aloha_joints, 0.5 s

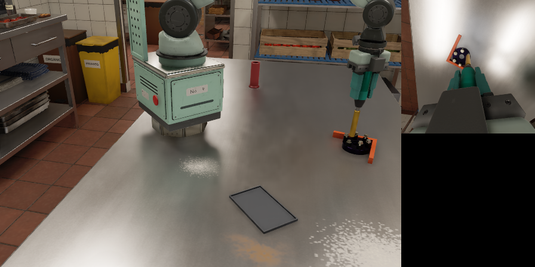R joints 38 46 -16 89 16 47 48, 355 -439 950, 0 0 -100, -95 32 0, 33. Camera -540 -1012 1318, 47 76 -46, 85 -53 0
[0.670, 0.803, -0.283, 1.560, 0.281, 0.822, 0.831, 0.35]

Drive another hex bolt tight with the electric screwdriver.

[0.684, 0.836, -0.283, 1.500, 0.282, 0.849, 0.828, 0.24]
